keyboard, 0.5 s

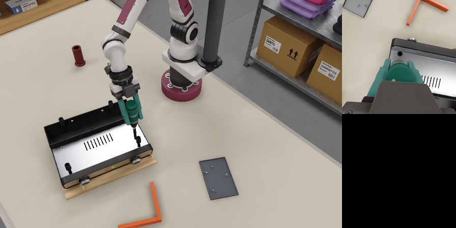R -109 791 657, 18 95 -27, -84 1 -54, 35. Camera 970, 1 76 65, 100 -1 0

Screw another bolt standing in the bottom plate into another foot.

> d2 w2 q26 x35
